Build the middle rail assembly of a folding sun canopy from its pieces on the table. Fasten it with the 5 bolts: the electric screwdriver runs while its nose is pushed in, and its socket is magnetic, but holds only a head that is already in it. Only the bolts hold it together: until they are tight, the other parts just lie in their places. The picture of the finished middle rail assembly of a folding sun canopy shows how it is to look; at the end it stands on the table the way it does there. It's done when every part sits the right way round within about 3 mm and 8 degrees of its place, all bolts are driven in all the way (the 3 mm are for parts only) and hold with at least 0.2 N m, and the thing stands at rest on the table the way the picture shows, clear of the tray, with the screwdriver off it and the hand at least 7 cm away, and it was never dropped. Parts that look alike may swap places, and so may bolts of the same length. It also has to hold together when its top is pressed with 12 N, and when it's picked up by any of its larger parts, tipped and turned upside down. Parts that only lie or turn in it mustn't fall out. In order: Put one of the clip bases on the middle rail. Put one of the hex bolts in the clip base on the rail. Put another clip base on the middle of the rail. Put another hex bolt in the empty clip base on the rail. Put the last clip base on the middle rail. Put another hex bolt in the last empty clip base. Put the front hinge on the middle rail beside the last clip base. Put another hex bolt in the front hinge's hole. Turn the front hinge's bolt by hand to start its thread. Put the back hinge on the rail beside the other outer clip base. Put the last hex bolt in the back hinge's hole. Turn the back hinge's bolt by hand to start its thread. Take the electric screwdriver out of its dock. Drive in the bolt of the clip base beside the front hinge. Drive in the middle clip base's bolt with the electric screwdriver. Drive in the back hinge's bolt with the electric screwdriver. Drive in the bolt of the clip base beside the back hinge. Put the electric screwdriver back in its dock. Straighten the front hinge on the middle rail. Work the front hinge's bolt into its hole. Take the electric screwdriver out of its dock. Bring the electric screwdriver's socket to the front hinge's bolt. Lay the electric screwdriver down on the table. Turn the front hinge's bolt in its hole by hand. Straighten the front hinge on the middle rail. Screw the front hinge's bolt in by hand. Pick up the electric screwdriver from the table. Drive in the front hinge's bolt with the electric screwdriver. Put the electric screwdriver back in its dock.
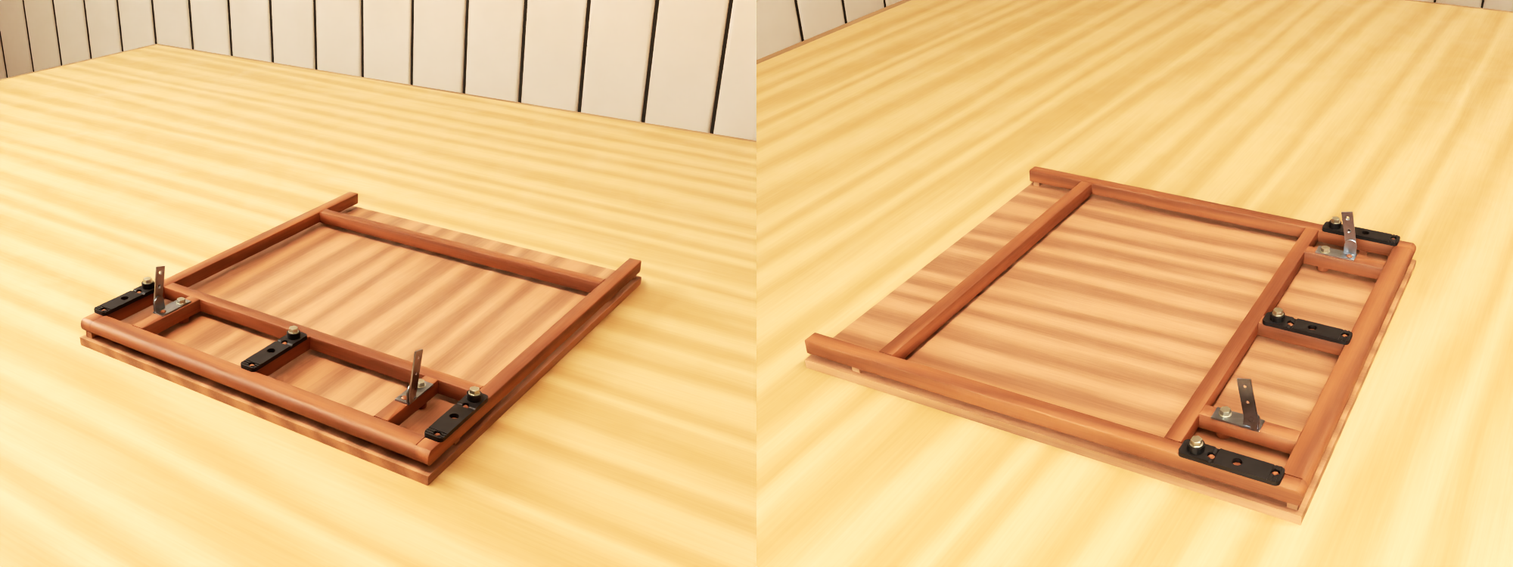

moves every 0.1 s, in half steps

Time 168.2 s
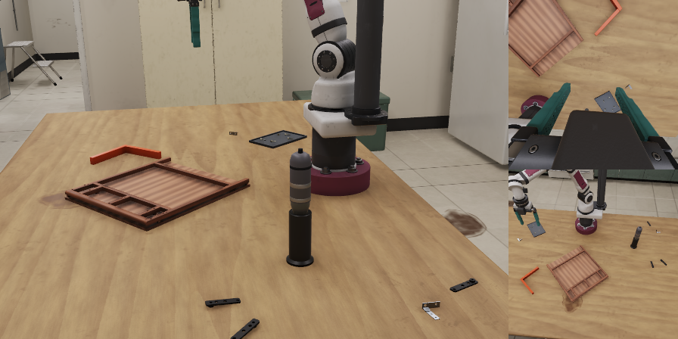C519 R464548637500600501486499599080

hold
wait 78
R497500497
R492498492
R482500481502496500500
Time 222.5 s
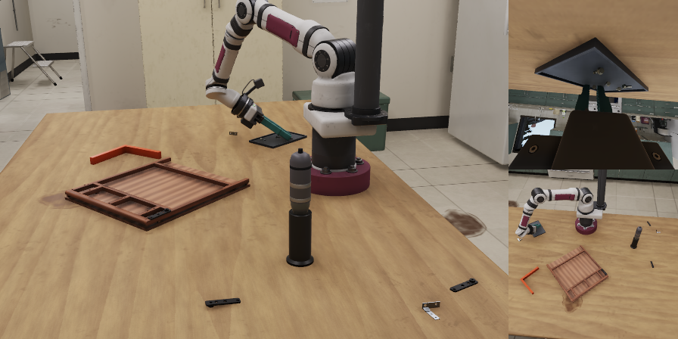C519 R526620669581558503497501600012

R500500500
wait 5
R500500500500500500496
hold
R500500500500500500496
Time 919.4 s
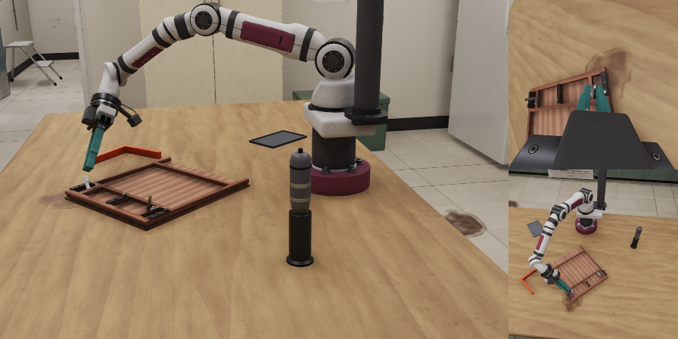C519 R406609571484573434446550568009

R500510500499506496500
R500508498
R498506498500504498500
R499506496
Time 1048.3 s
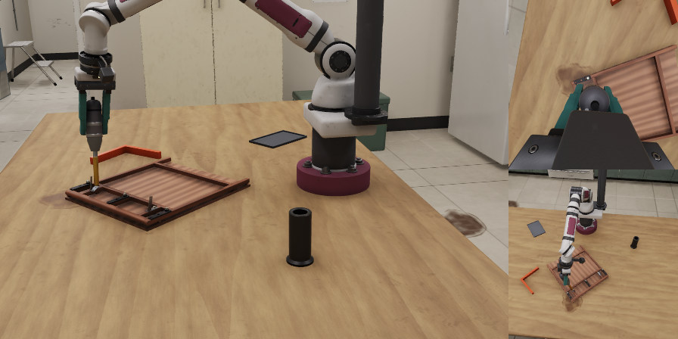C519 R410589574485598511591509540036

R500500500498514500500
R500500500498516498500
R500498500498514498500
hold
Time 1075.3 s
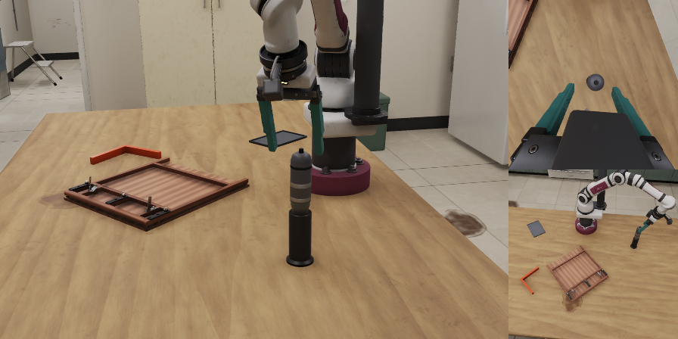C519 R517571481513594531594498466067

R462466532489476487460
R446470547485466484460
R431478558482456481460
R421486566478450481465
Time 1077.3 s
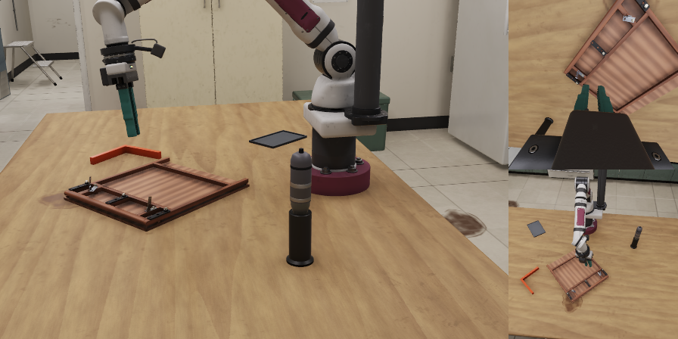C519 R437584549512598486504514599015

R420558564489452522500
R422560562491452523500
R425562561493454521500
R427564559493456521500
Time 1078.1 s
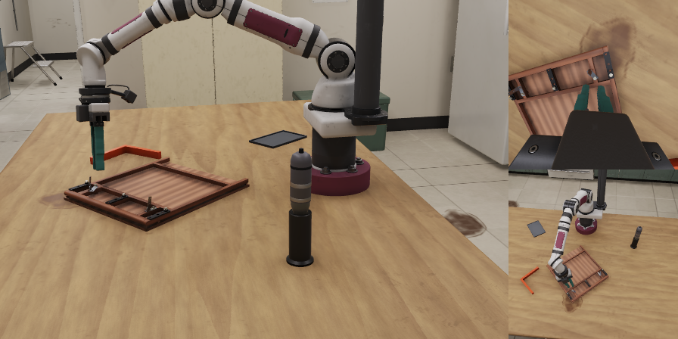C519 R412609569499598480450517585015

R488540499
R495526495
R499512496500500502500
hold
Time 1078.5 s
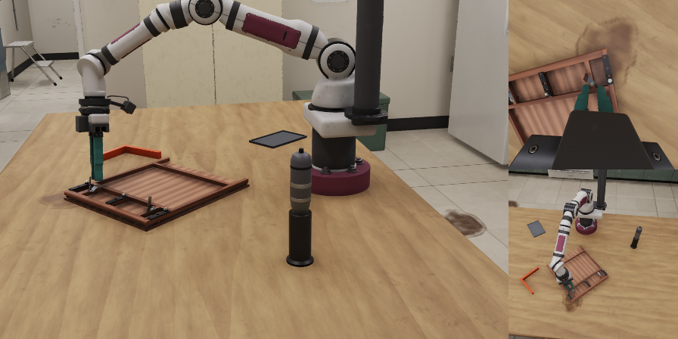C519 R411614568497598480450516585015

hold
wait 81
R500500500500500500503
R500502500500504498500
R498502498500508498500
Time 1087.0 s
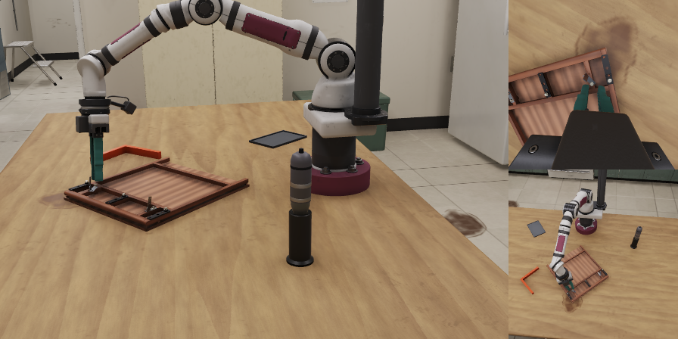C519 R411614568498598480451516586018

R499502496498512498497
R501502496499514496500
R501502496499514496500
R499502496499512496500
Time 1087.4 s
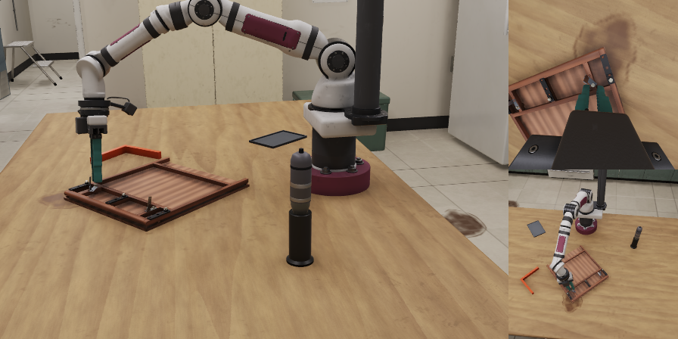C519 R411615567498598479460518590012

R497502497500508498500
R498502498500504500500
R500504498
hold
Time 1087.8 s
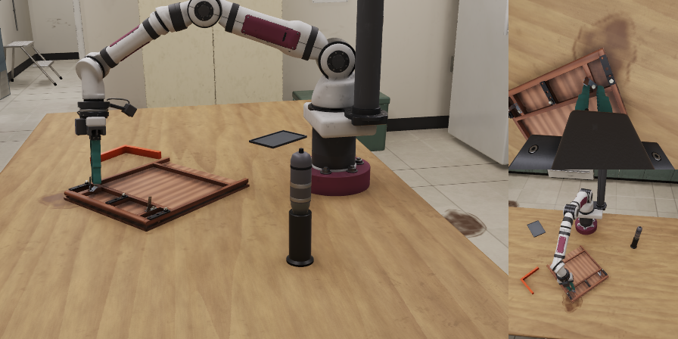C519 R411616567498598479463519591012

R500504500
hold
R500502500
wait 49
R500502500
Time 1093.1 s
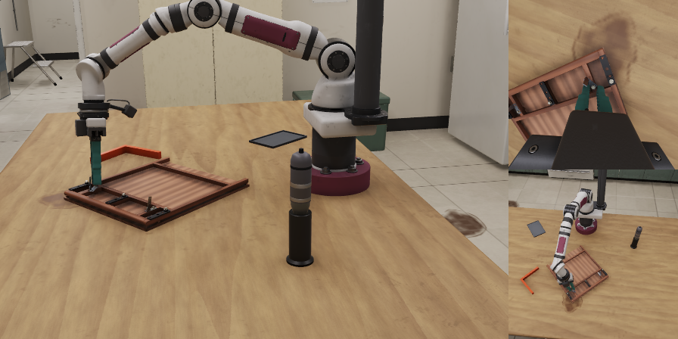C519 R411616567498598479463518591012

hold
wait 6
R500500500500500500497
R500500500500500500509
hold
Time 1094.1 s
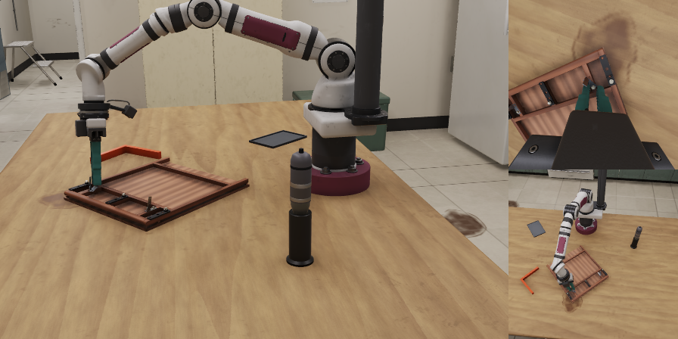C519 R411616567498598479463518591009

R500500500500500500497
hold
R500500500500500500497
R500500500500500500497
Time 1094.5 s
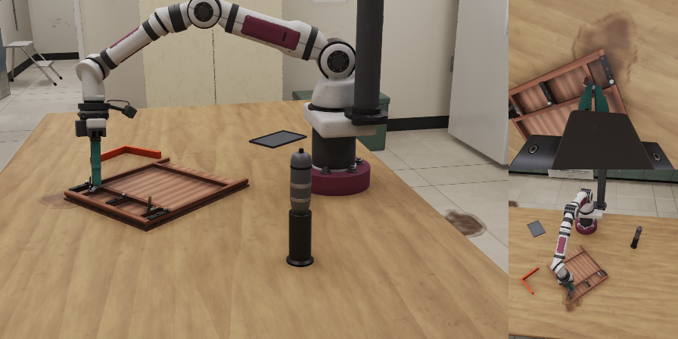C519 R411616567498598479463519591005

hold
R500500500500500500497
hold
hold
hold
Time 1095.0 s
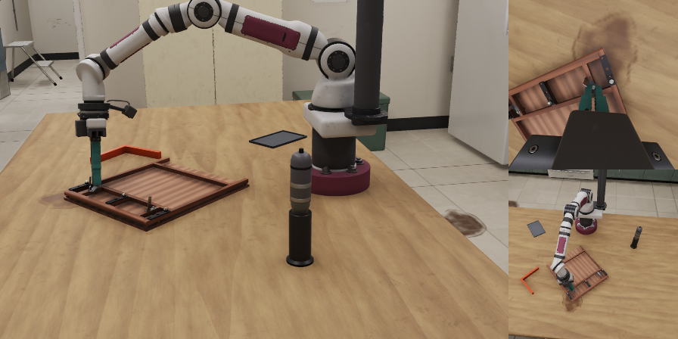C519 R411616567498598479462519591005

R500500500500500500509
hold
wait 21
R498502498
hold
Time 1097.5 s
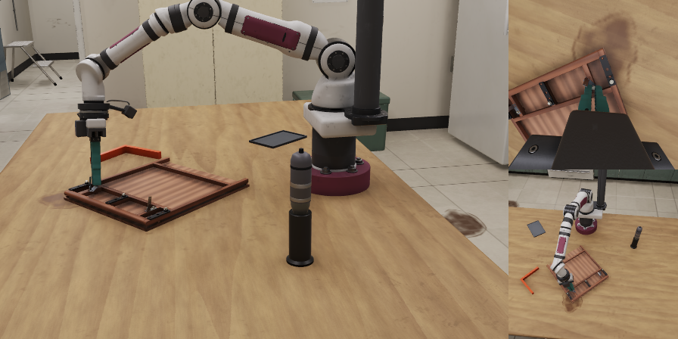C519 R411616566498598479462518591005

R498504498
R500504498
hold
R500504498
hold
R500506498
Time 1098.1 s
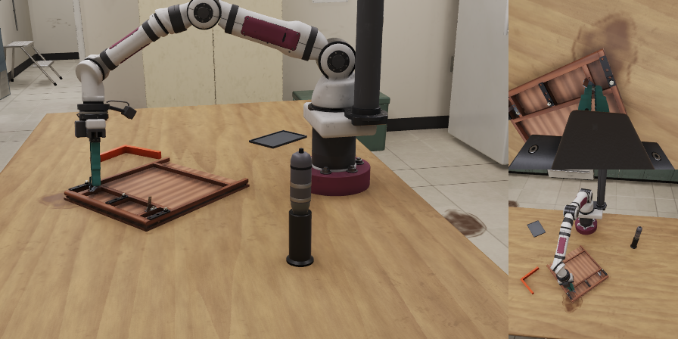C519 R411617566498598479462518591005

hold
hold
hold
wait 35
R502506498500500500490
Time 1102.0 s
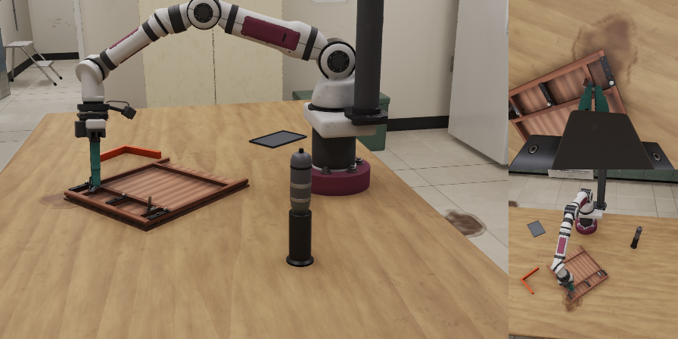C519 R411617566498598479462518591005

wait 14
R502508498
R502510498
hold
hold
hold
hold
hold
hold
hold
hold
hold
hold
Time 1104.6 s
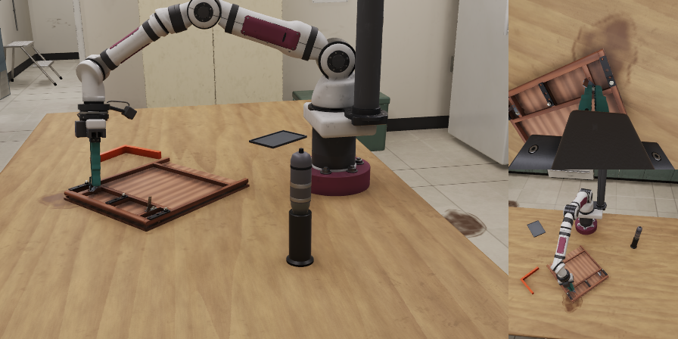C519 R411617566497598479462518591005

R502510498500496498500
R502510498500488500500
R502510498502482502500
R502510498501480504500
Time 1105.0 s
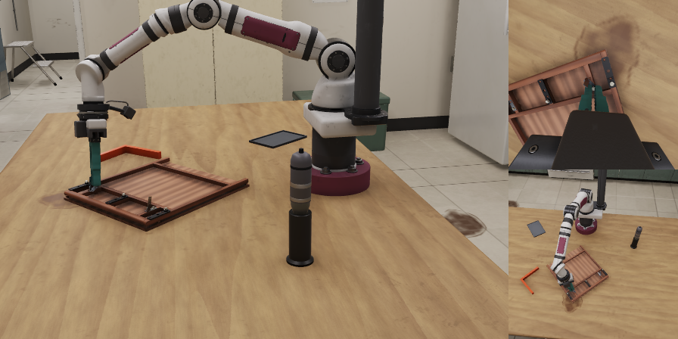C519 R411617566498598480455517587005

R502510498501480504500
R502510498500480502500
R502510498500484502500
hold
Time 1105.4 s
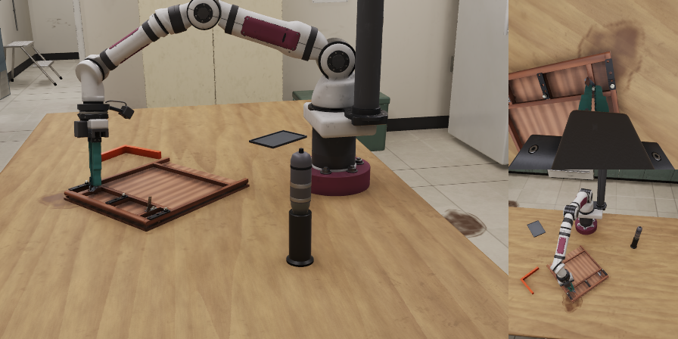C519 R411617566498598479445516582005

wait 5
R502510498500498500500
R502510498500492500500
R502510498500484502500
R502510498501480504500
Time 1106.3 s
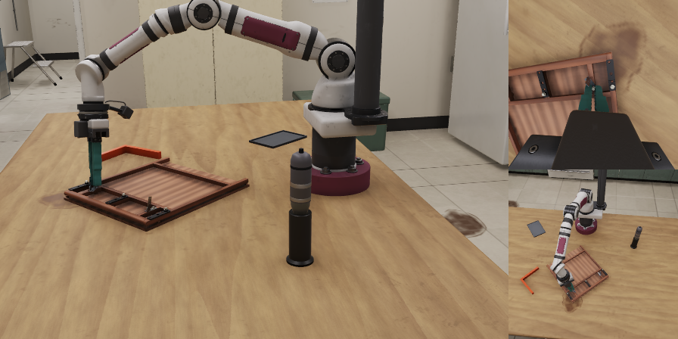C519 R411617567498598479440516579005

R502510498501480504500
R502510498501480504500
R502510498500480502500
hold
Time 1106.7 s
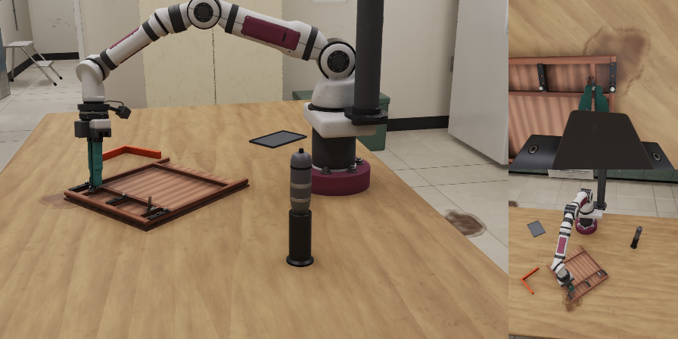C519 R411617567498598479430513570005

R503510497500494500500
hold
hold
hold
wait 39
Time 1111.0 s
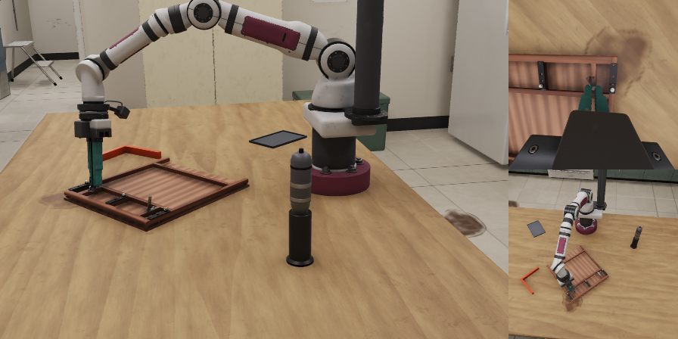C519 R411617567498598479428513568005

hold
hold
hold
hold
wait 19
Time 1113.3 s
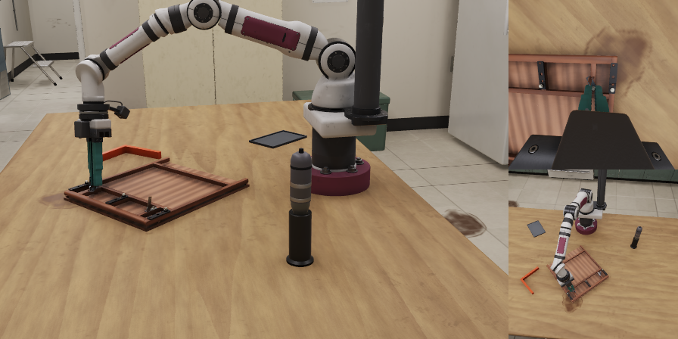C519 R411617567498598479428513568005

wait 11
R503512497
R503514497
R503516497
R501518496
R501520496
R501522496
hold
R501524496
hold
hold
hold
hold
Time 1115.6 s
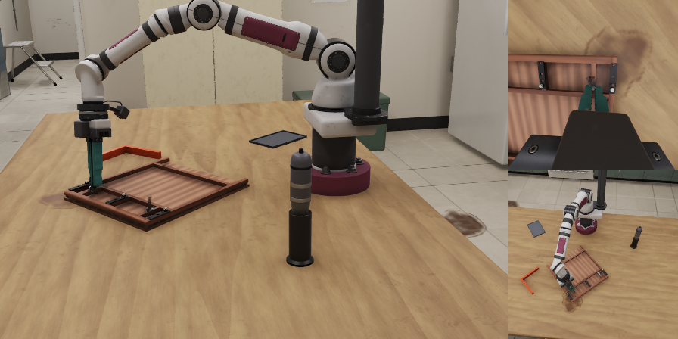C519 R411617567498598479428513568005

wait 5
R501524496500498500500
R501524496502488502500
R501524496501476506500
R501524496501470506500
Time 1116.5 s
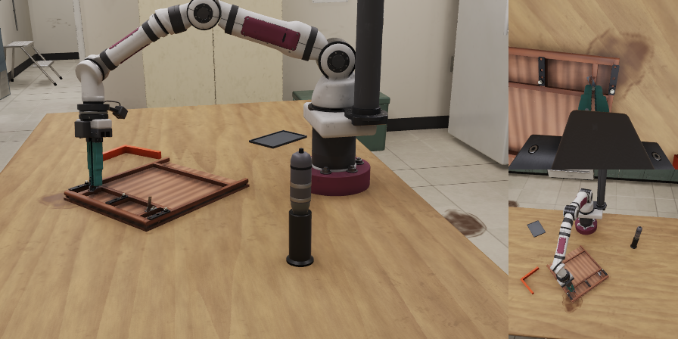C519 R411617567498598479421511560005

R501526496501470506500
R501526496501470506500
R501526496503470507500
R501526496503470507500
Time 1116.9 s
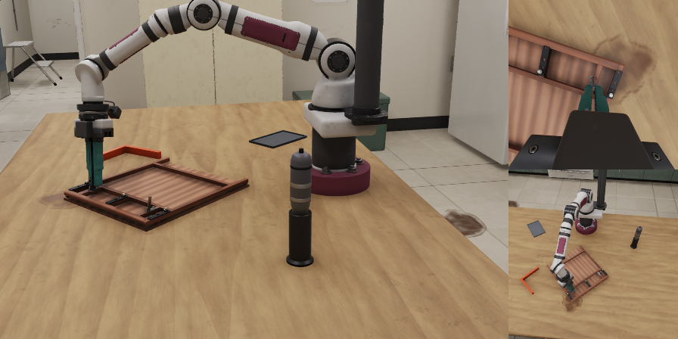C519 R411617567498598479410507543005

R501526496501470506500
R500526498501470506500
R500526498501472506500
R500526498501476504500
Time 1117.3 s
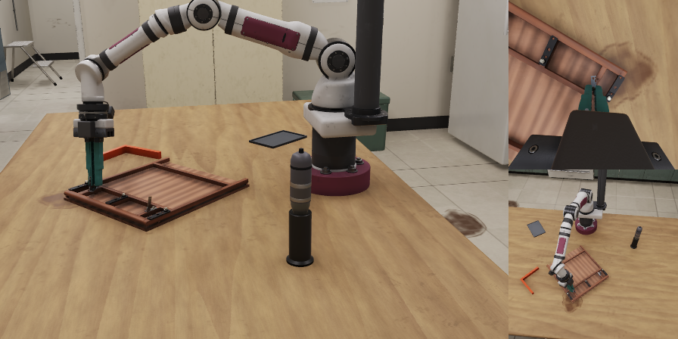C519 R410617567498598479403503524005

R500526498501480504500
hold
hold
hold
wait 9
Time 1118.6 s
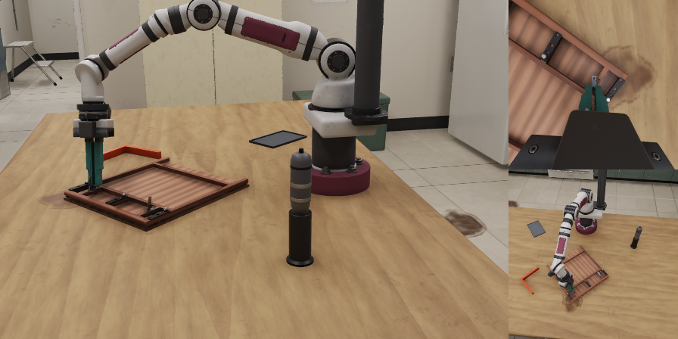C519 R410617567498598478402502518005

hold
hold
hold
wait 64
R500526498502498500500
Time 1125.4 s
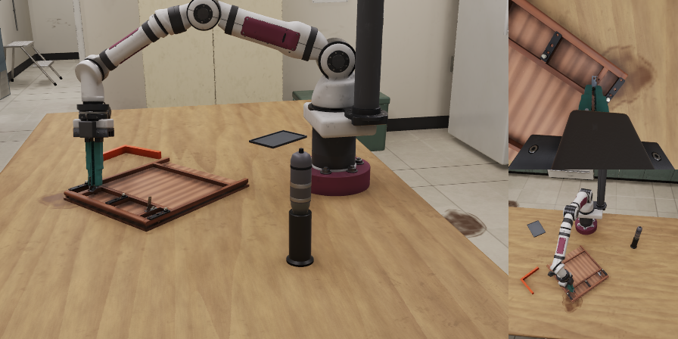C519 R410617567498598478402501518005

R500526498502488502500
R500526498503480505500
R500528498503476505500
R500528498503476505500
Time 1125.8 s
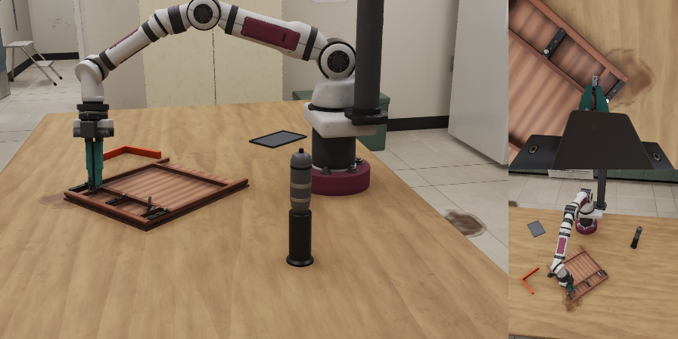C519 R410617567498598479400499507005

R501528496501476504500
R501528496501474506500
R501528496503474507500
R501526496503476505500
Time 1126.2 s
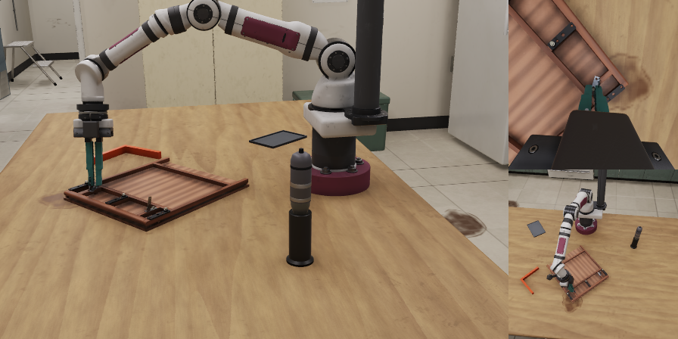C519 R410617567497598479401495490005

R501526496502486502500
hold
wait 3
R501526496500498500500
hold
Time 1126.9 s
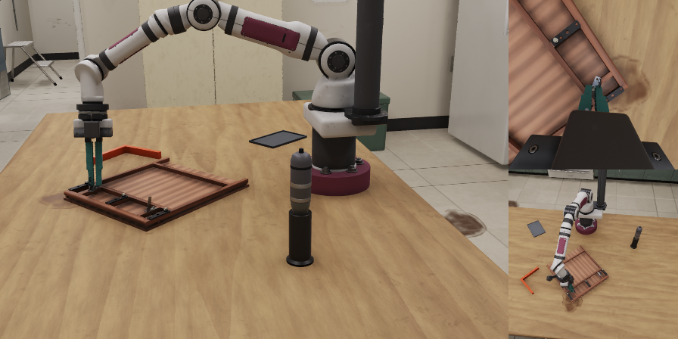C519 R410617567498598479401494484005

hold
hold
hold
hold
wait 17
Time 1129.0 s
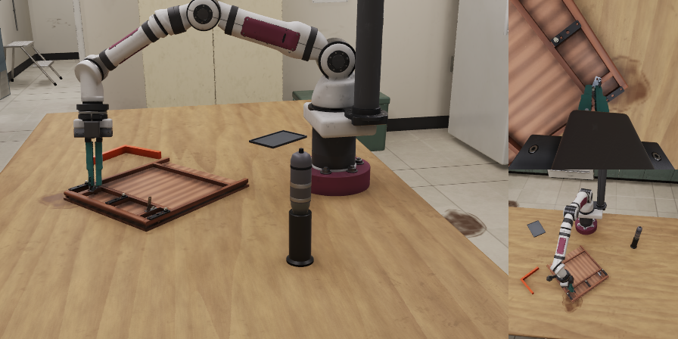C519 R410617567498598479401494484005

hold
hold
hold
hold
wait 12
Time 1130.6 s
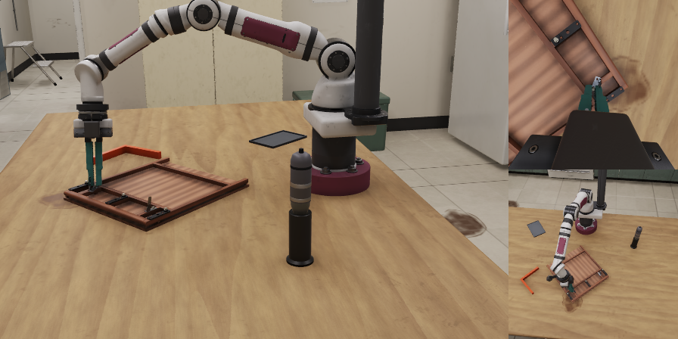C519 R410617567498598479401494484005

hold
hold
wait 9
R502522498502500500509
R502514502
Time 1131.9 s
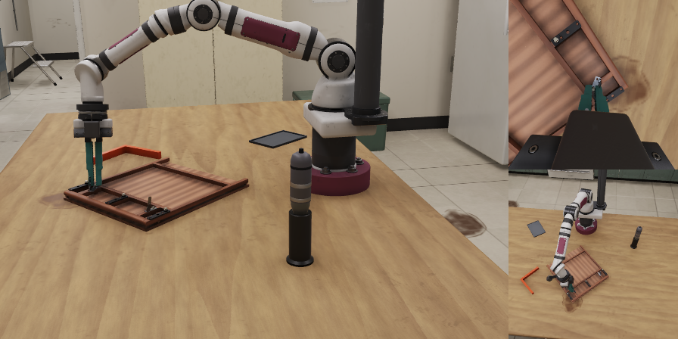C519 R410617567497598479402494484005

R503510503
hold
R503508503501516494500
R503508503501546488500
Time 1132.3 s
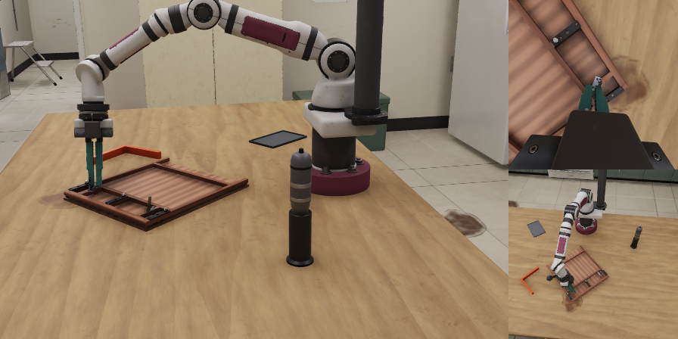C519 R410617567497598479401494487005

R503508503500570484500
R504508501498578481500
R504508501498578481509
R502508498498578481500
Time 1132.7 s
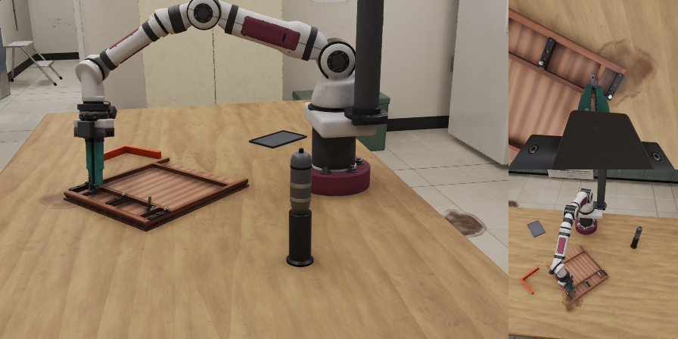C519 R411617567497598479408506538006

R502508498498578481500
R502508498498578481500
R502508498500578482500
R502508498500580482500
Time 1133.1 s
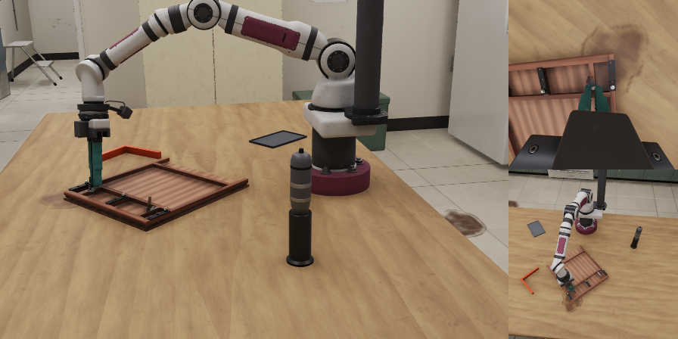C519 R411617566498598479443516581006

R502508498499562485500
R502508500498532491500
hold
hold
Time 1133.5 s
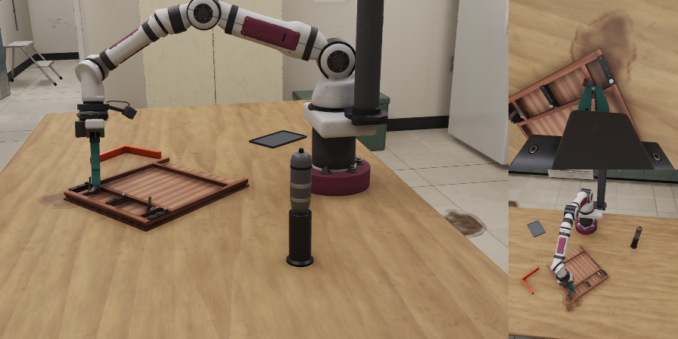C519 R411617566498598479469520593006

hold
R500508500
hold
hold
R500508500502500500490
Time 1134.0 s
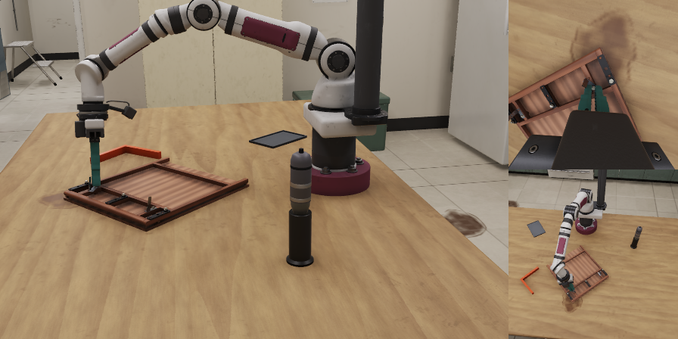C519 R411617566499598479469520593006

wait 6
R500510500
R500514498
R500516498
R501518496
R501522496
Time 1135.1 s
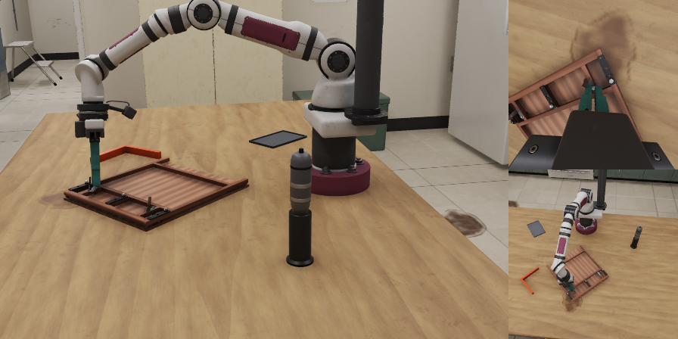C519 R411617566498598479469519593005

R501526496
hold
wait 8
R501526496500492502500
R499526496501474506500
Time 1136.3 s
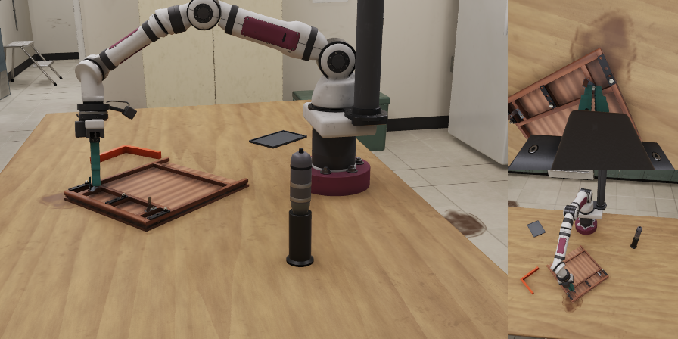C519 R411617566498598479467519592005

R499526496502456509500
R501526496502448511500
R501526496501446513500
R503526497501446513500
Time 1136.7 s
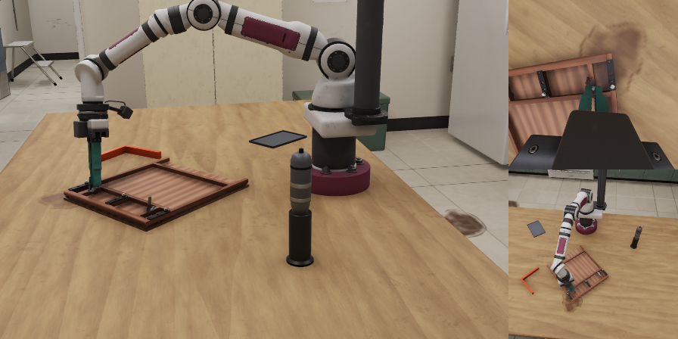C519 R411617566498598479438515577005

R503526497501446513500
R503526497502446511500
R503526497502446511500
R503526497502446511500
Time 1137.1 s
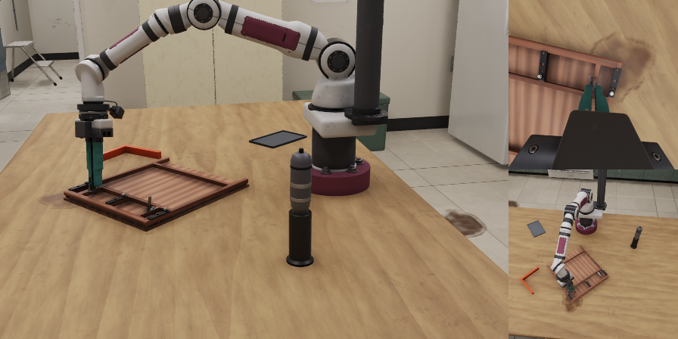C519 R411617566497598479413508549005

R502526498502446511500
R502526498502446511500
R502526498502446511500
R502526498502446511500
